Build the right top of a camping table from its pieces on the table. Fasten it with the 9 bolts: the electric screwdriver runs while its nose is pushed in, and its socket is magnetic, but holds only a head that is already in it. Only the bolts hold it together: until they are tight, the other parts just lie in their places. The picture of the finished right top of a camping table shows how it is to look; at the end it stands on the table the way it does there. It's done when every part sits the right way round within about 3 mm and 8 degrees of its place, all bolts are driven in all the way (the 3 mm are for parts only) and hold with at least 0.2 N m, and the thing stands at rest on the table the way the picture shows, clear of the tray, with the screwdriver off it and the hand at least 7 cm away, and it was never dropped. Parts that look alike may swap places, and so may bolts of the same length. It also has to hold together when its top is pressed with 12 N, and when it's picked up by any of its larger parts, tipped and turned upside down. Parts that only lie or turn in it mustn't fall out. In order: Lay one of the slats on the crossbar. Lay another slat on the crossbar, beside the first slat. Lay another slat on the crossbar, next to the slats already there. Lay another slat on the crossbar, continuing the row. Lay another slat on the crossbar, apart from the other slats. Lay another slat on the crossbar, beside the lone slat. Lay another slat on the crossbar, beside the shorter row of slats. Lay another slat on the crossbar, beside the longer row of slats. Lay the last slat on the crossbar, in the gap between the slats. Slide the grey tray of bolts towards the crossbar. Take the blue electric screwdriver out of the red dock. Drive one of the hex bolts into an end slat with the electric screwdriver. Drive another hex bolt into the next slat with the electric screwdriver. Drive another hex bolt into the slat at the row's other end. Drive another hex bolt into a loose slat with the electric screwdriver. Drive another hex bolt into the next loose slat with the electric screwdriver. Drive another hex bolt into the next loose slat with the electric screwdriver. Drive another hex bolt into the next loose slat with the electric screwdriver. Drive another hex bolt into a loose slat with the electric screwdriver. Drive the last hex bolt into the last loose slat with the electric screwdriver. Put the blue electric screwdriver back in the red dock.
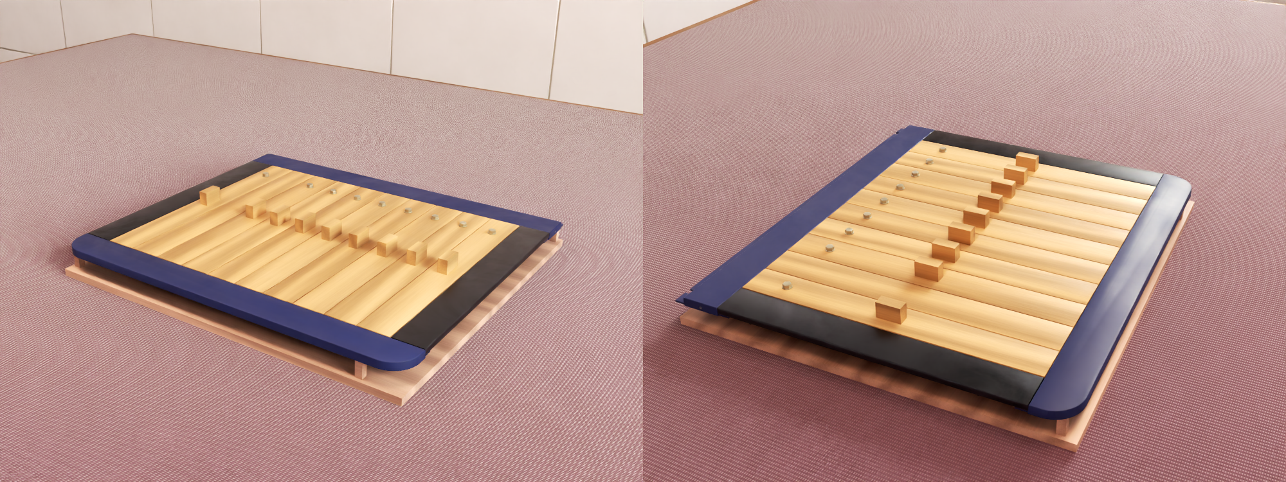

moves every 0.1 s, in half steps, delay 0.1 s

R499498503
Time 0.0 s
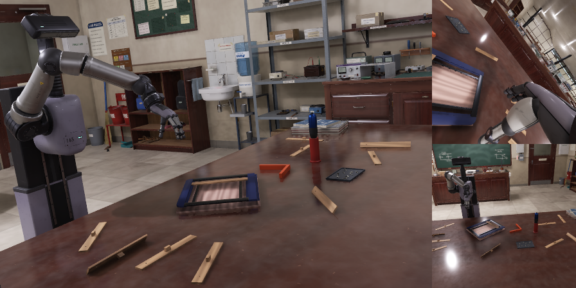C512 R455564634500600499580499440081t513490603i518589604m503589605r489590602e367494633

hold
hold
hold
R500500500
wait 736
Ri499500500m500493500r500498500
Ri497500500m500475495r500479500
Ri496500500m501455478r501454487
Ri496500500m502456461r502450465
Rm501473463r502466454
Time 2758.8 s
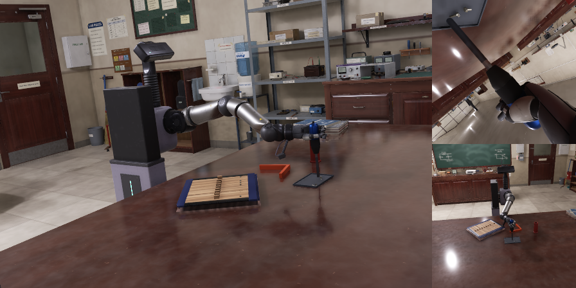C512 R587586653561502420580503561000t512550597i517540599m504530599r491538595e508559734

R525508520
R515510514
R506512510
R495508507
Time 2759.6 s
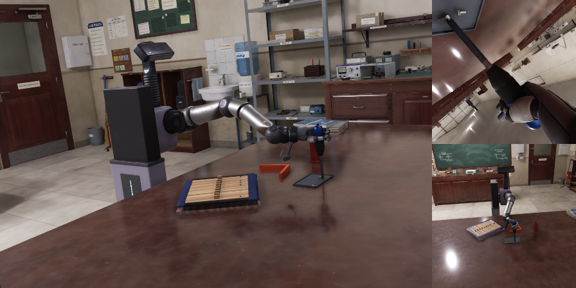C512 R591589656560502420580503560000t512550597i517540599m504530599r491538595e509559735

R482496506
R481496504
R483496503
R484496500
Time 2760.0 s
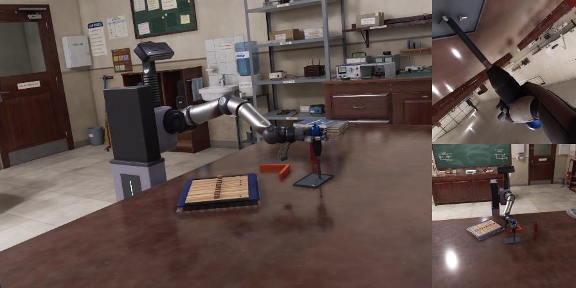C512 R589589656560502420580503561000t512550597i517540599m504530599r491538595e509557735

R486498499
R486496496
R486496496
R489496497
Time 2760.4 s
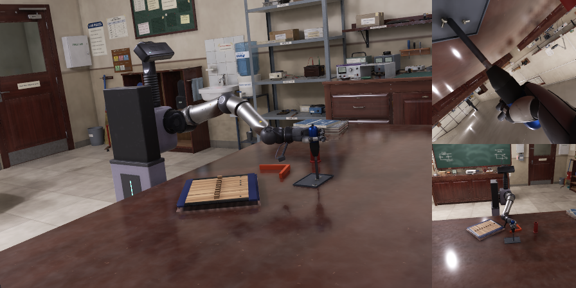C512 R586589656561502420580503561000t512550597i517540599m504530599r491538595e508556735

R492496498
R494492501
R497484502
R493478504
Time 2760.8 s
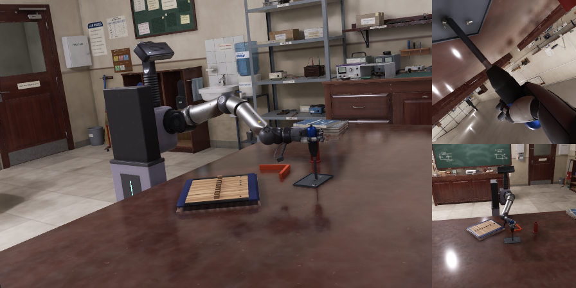C512 R585589655561502420580503561000t512550597i517540599m504530599r491538595e508556735

R486474504
R486478504
hold
R495492503
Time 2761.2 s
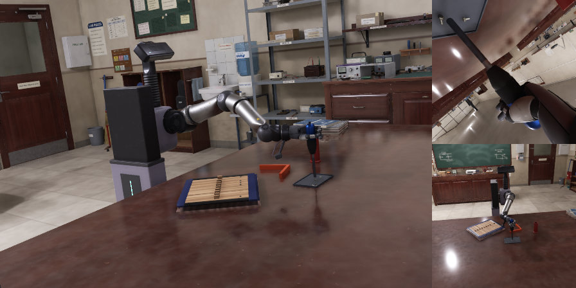C512 R584586655560502420580503561000t512550597i517540599m504530599r491538595e508553736

hold
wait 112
R500498504
R507502505
R513508506503500501500
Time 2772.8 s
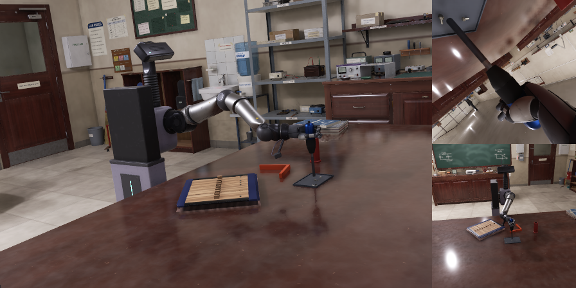C512 R583586655561502420580503561000t512550597i517540599m504530599r491538595e508553736

R511514507
R506516506
R499512503
R496506500
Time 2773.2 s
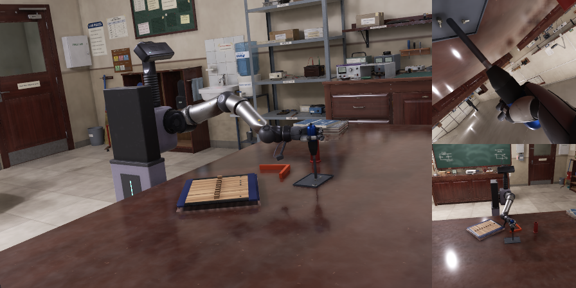C512 R585589656560503420580503561000t512550597i517540599m504530599r491538595e508555736

R495500499
R495496499
R497488502
R496480505
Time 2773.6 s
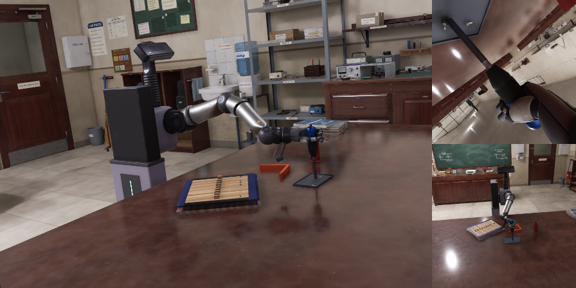C512 R585589655561503420580503561000t512550597i517540599m504530599r491538595e508555735

R491476505
R486476504
R486484504
hold
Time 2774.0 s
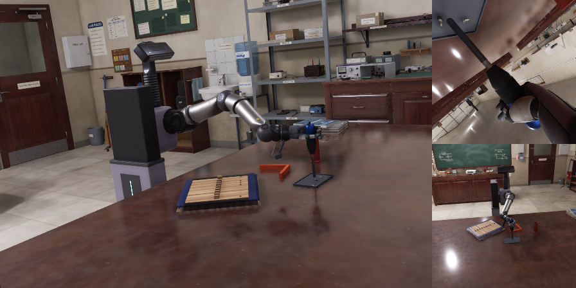C512 R583586655560503420580503561000t512550597i517540599m504530599r491538595e508553736

hold
hold
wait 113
R502498503
R509504504500500500500
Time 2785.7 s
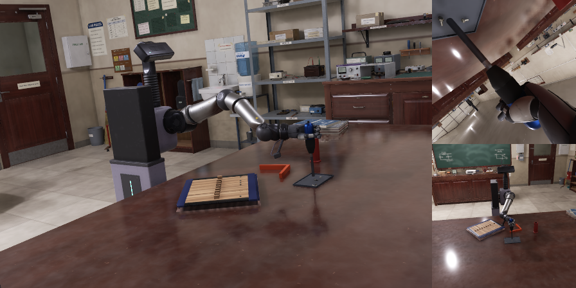C512 R583586655561503420580503561000t512550597i517540599m504530599r491538595e507552736

R514510504
R512514505
R506514503
R498510501500500500500
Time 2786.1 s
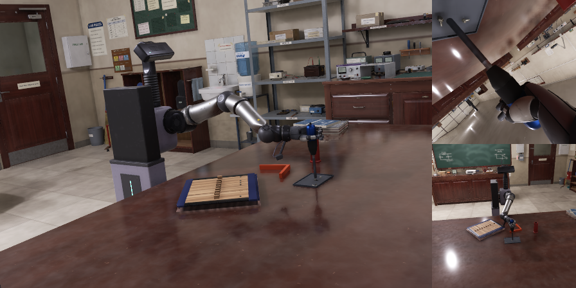C512 R585588655561503420580503561000t512550597i517540599m504530599r491538595e508554736

R496504500
R495500499
R495494499
R496488500
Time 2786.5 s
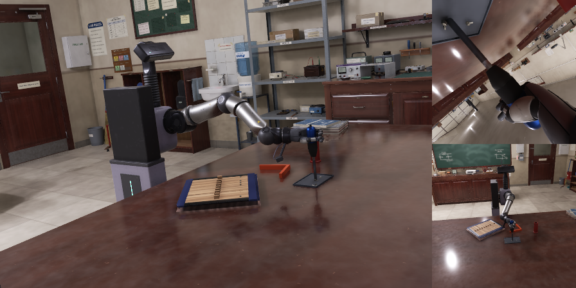C512 R584589655561503420580503561000t512550597i517540599m504530599r491538595e508556735

R495480503
R489474504500500500500
R485476506e502488508
hold
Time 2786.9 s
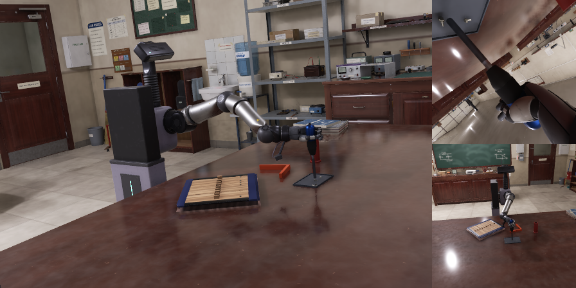C512 R584587655561502420579503561000t512550597i517540599m504530599r491538595e508554735

R493490504
hold
hold
hold
hold
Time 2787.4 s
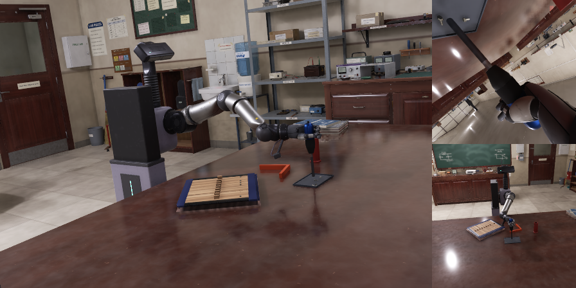C512 R583586655561502420579503561000t512550597i517540599m504530599r491538595e508553736

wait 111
R499492498501506495500
R500486496505512488500
R500480493507522480500
R501474490510530473500
R502470487512536470500
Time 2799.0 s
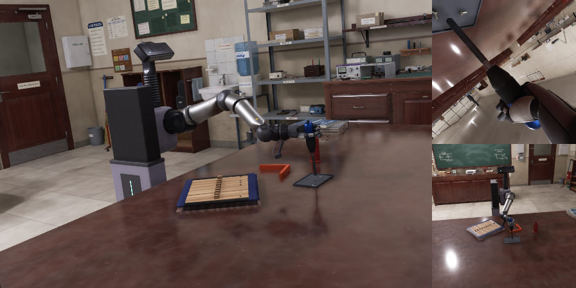C512 R583584654556500417583497556000t512550597i517540599m504530599r491538595e508553736

R502470487514538469500
R502476492517538469500
R501482495519538473500
R504488500522538474500
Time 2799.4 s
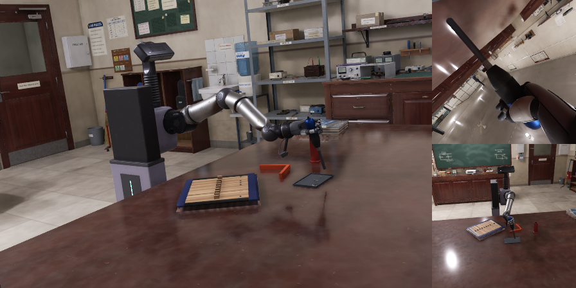C512 R583580651536499407591476535000t512550597i517540599m504530599r491538595e508551738

R506490506524538474500
R510492517527538475500
R511490526528538477500
R509488536528536477500
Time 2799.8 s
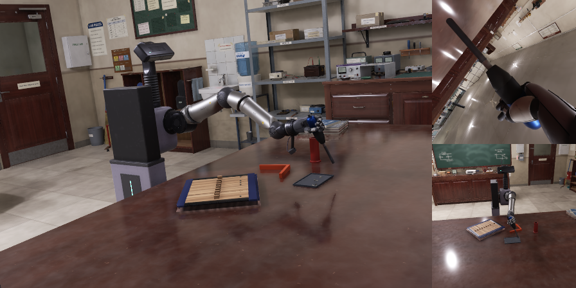C512 R584579651518506402591462514000t512550597i517540599m504530599r491538595e509550739

R505488541528538477500
R497492539526538478500
R487496533525538476500
R474502527524538474500
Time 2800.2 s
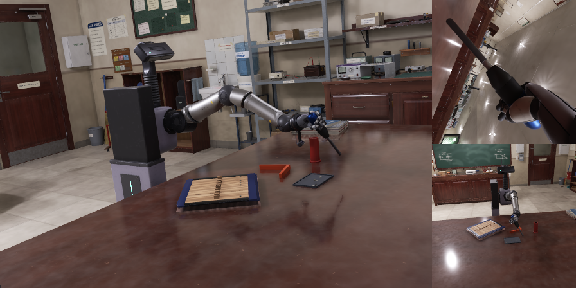C512 R585578656499520402586450489000t512550597i517540599m504530599r491538595e510548742

R463508519526538473500
R454516517526538473500
R448522514526538473500
R444528514526538473500
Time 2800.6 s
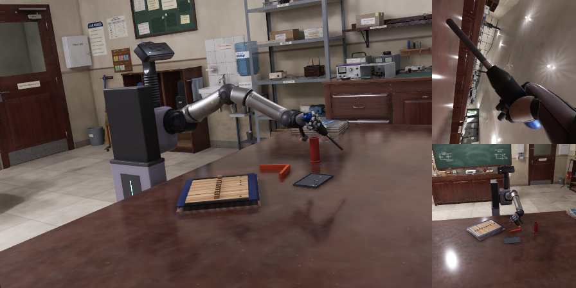C512 R580580660483534408573442465000t512550597i517540599m504530599r491538595e510547743

R441530514526538473500
R441534514526538473500
R441536514526536473500
R440542516527538475500e494494490
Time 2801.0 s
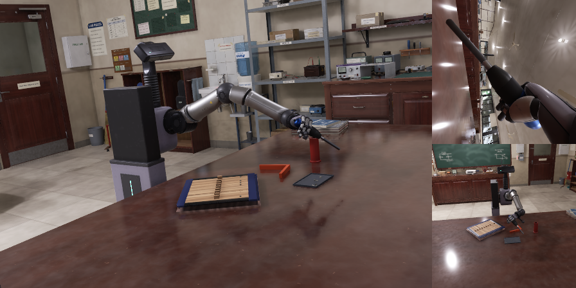C512 R571585662471550418555439443000t512550597i517540599m504530599r491538595e508546742

R439544519527538475500
R439548522527538475500
R440550523525540476500
R439550526525540476500
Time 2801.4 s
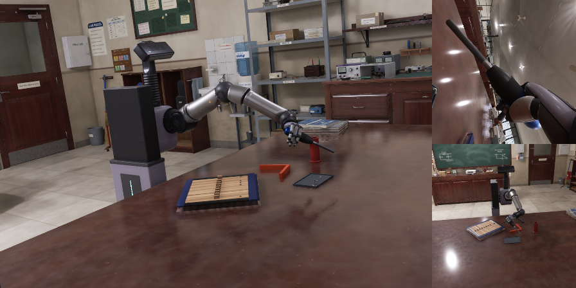C512 R562593664464566434533443425000t512550597i517540599m504530599r491538595e506544740

R437552532525540479500
R438552536525542479500
R438552541526542480500
R440552544524544481500e489502488
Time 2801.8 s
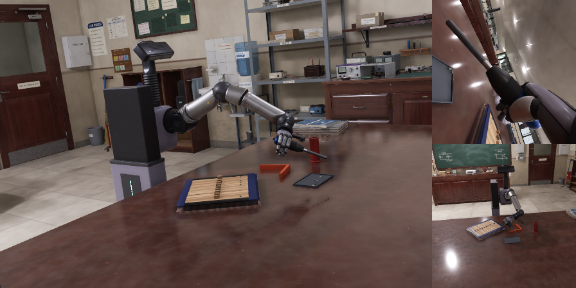C512 R552602669460578452508451413000t512550597i517540599m504530599r491538595e504544737

R438554545525542483500
R443556542523540484500
R450556538520536486500
R468554528515526489500
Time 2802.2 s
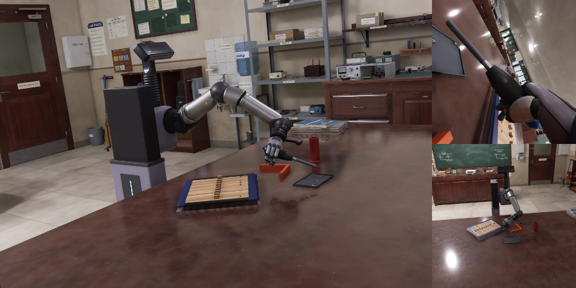C512 R542613676460588475480465408000t512550597i517540599m504530599r491538595e501544734

R482546517
R493530508
hold
R499502503
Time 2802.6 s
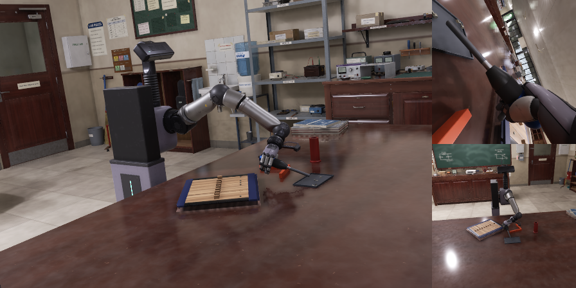C512 R539620679461591483471471409000t512550597i517540599m504530599r491538595e502547733

hold
hold
hold
hold
R499496503499500498500
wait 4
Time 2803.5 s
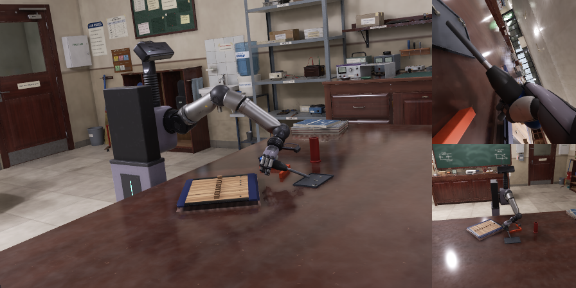C512 R539621679461591483471471409000t512550597i517540599m504530599r491538595e502547733

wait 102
R502498499
R506504494496498498500e512510505
R508512491
R510516490495498496500
R509516492
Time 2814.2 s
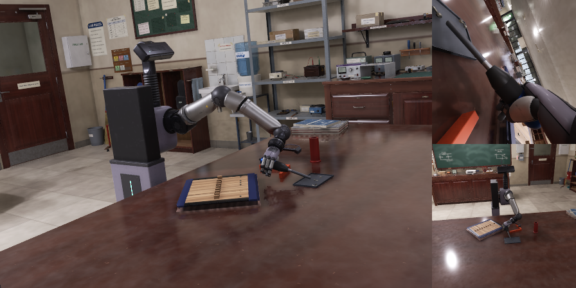C512 R540622678462591482471470409000t512550597i517540599m504530599r491538595e503548733

R508510493496498498500
R503506498
R502502499
hold
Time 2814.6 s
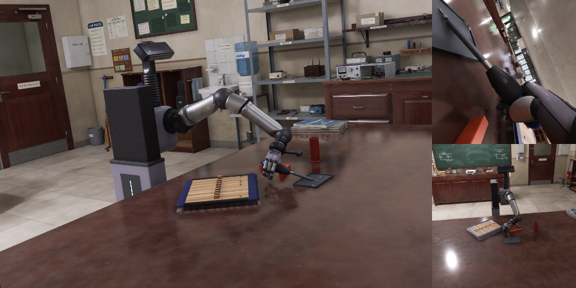C512 R541625677463591480472469409000t512550597i517540599m504530599r491538595e504551733

hold
hold
hold
hold
hold
hold
hold
R499496503
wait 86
R499496503
R499496505
hold
R500496507
hold
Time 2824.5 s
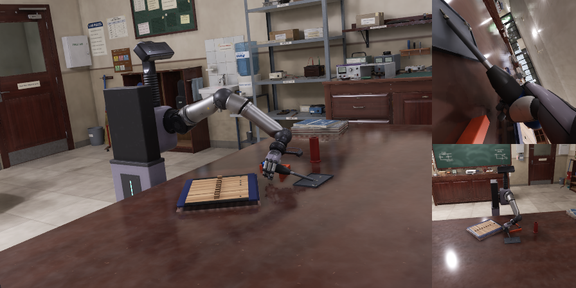C512 R541625677463591480472469409000t512550597i517540599m504530599r491538595e504551733

hold
R502496503
R503498501
hold
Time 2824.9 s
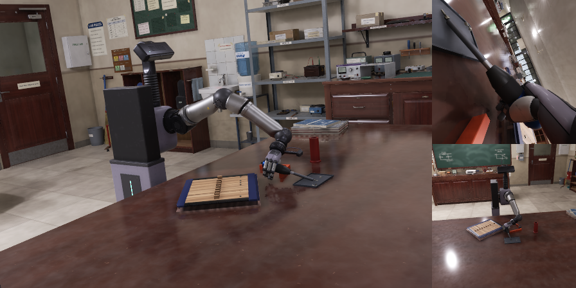C512 R541625677463591480472469409000t512550597i517540599m504530599r491538595e504551733

R503498501
R503498501
hold
R503496501
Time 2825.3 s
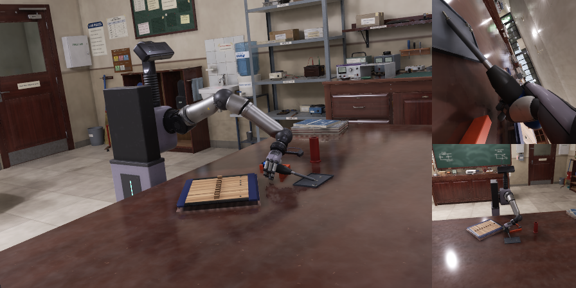C512 R542625677463591480472469409000t512550597i517540599m504530599r491538595e504551733

R503496501
R503496501
R503496501
hold
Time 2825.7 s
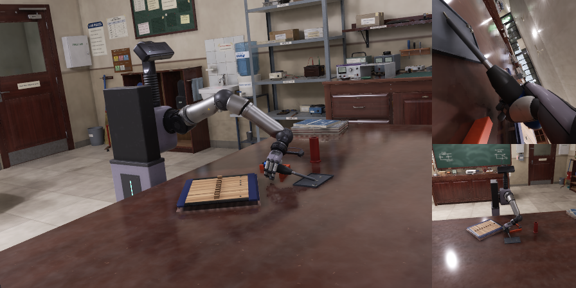C512 R542625677463591480472469409000t512550597i517540599m504530599r491538595e505552733

hold
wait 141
R501496502
R504496502500502500500
R506496503
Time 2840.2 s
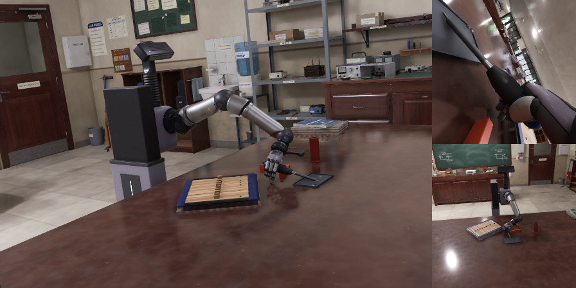C512 R543625676463591480472469409000t512550597i517540599m504530599r491538595e505552733

R508496502
R508498502500502500500
R509498499500504500500
R510498501
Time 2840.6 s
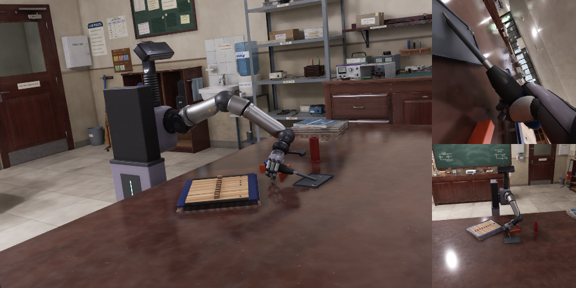C512 R544625676463591480471469410000t512550597i517540599m504530599r491538595e506554733

R512496500500504500500
R512496500
R512496500500502500500
R509494499500502500500
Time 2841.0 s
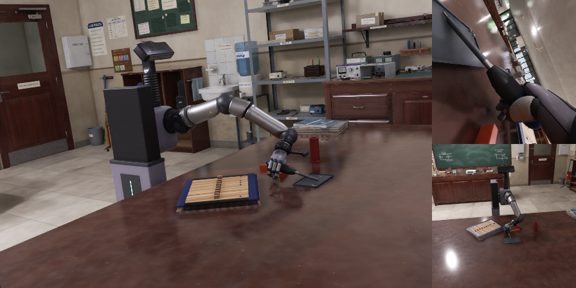C512 R546625676462591481469469410000t512550597i517540599m504530599r491538595e507557733

R507496500
R505496501499502498500
hold
hold
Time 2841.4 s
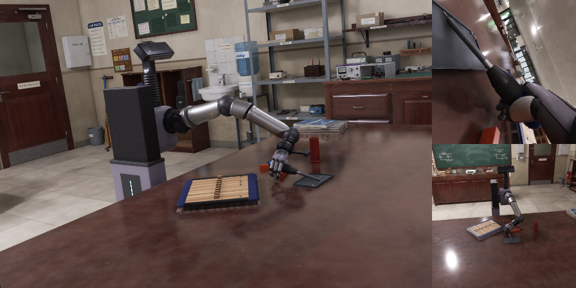C512 R547625676462591482468469410000t512550597i517540599m504530599r491538595e508558733

R499496503500500500500
hold
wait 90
R501496502
R503496501
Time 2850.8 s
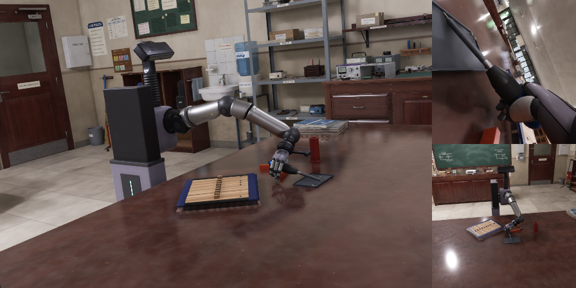C512 R548625676462591482468469411000t512550597i517540599m504530599r491538595e508559733

hold
R502496499
R502494499
R502496499
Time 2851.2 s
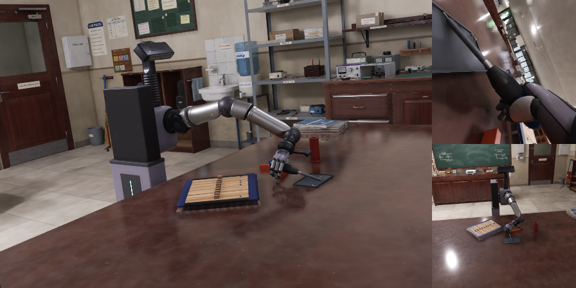C512 R548625676462591482468469411000t512550597i517540599m504530599r491538595e508559733

R503496501
R503498501
R504496500
R504498500
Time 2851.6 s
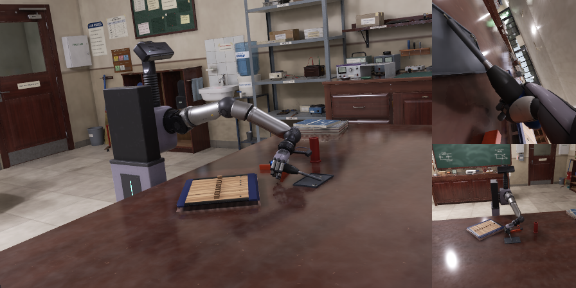C512 R548625675462591482468469411000t512550597i517540599m504530599r491538595e508560733

R499498503
hold
hold
hold
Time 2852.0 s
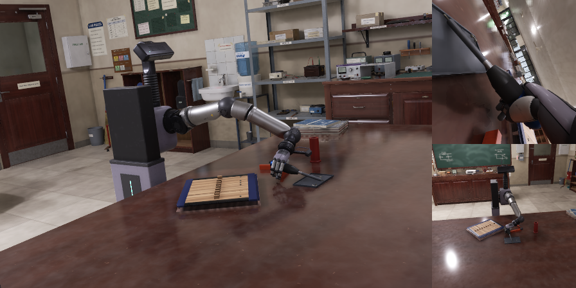C512 R548625675462591482468469411000t512550597i517540599m504530599r491538595e508560733

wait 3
R499492503
R496490505
R492482507
R486478508
R481474511
